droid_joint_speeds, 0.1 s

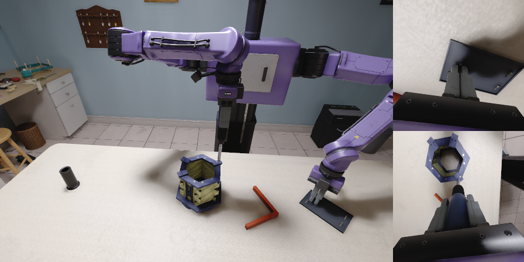R joints 110 40 88 121 73 110 131, 377 -82 325, -1 2 -100, -100 -7 1, 34. L joints 100 68 40 121 -101 -55 41, 385 285 23, 12 -8 -99, 57 82 0, 6. Torso joints 780. Base. Camera 889 -95 620, -82 -12 -56, -15 99 1

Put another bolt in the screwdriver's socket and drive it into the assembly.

[-0.02, 0.01, -0.02, 0.00, -0.01, -0.02, 0.01, 0.74, -0.04, -0.04, -0.01, -0.04, -0.04, 0.06, 0.02, 0.91, 0.000, 0.000, 0.000, 0.00]
